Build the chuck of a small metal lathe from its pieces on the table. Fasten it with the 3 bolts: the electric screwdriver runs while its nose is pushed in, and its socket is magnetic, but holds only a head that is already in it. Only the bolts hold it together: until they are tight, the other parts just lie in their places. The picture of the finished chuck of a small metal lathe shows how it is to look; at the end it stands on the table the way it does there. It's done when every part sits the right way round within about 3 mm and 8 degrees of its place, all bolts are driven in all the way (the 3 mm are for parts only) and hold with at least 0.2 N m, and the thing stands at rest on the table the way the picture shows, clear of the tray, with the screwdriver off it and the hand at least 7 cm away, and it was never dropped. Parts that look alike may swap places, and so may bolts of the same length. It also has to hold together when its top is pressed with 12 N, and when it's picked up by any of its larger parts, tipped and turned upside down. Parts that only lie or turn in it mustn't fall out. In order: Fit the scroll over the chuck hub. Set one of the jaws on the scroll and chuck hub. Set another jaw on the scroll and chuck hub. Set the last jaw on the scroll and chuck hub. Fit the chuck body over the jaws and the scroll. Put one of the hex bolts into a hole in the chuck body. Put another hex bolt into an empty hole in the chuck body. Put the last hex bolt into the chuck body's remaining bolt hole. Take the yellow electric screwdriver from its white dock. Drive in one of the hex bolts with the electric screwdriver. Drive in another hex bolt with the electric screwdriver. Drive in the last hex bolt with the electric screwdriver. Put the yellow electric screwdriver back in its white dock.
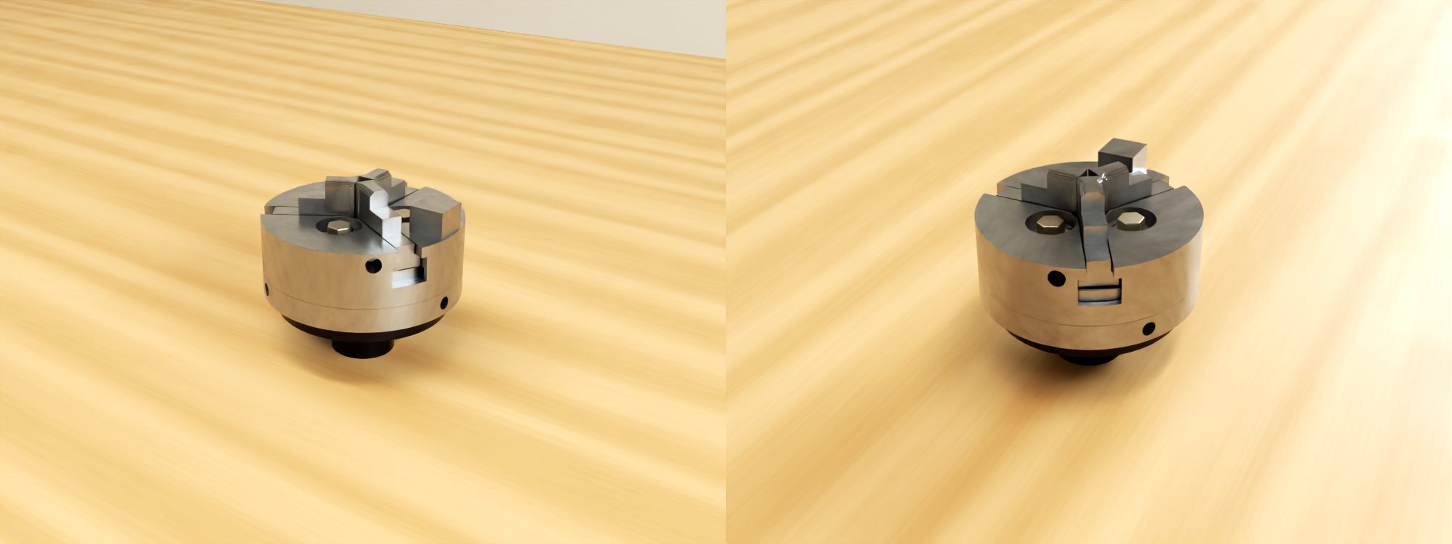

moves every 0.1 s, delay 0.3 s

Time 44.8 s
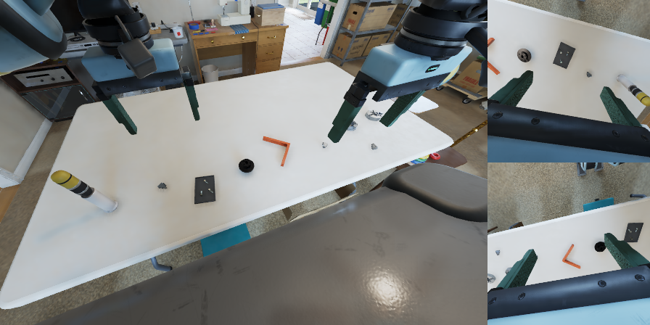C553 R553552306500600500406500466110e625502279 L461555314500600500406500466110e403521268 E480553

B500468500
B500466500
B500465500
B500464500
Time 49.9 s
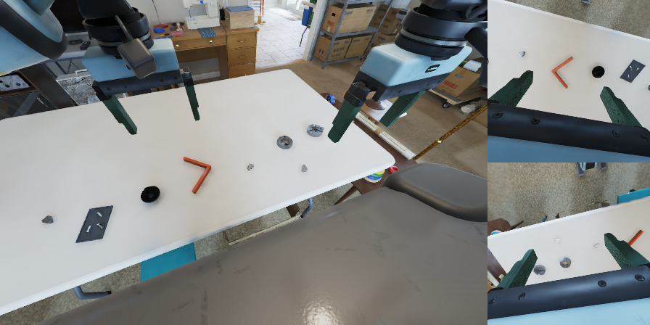C553 R553552307499600500405499467110e626502279 L461555314500600500406500466110e403521268 E480553

R507500511499511505500e508508495
R508500513499513506500
R510500515499514506500e509512494
R511502516498515507500e509513494
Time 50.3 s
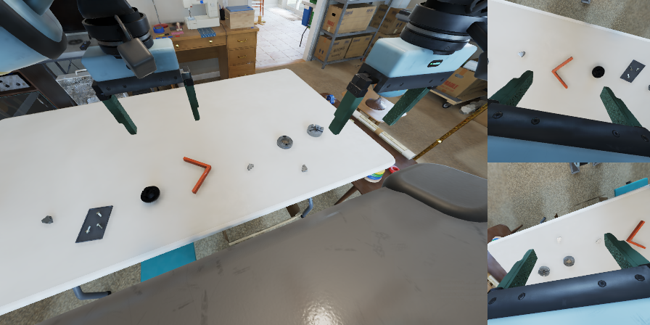C553 R555552310494600500402494479110e629505278 L461555314500600500406500466110e403521268 E480553

R512503517497517508500
R513505519497519508500e510518495
R514507520496519508500e509518495
R515508520495519508500e509521496
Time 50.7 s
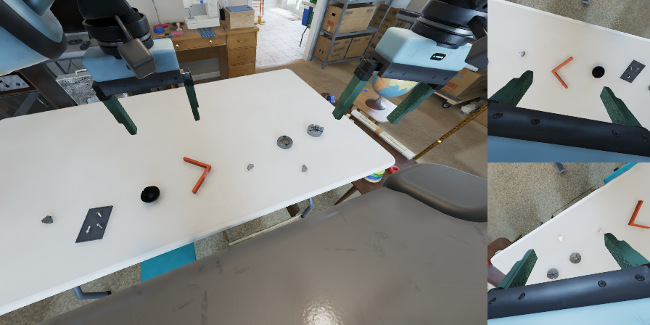C553 R560552317484599499401484501110e633512275 L461555314500600500406500466110e403521268 E480553

R515511521494520509500e509524498
R514515521494521509500e508526500
R513517522493521509500e507526501
R512521522491520509500
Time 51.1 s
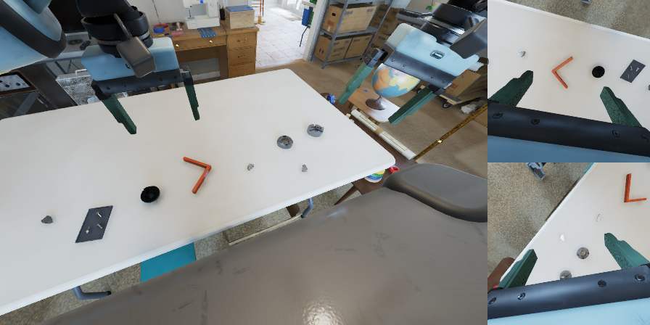C553 R566555325471596499409473531110e637521274 L461554313500600500406500466110e403521268 E480553

R510525522490520508500e502529505
R506528522489520508500e500529507
R503529521488519508500
R500531521488518506500e495527512
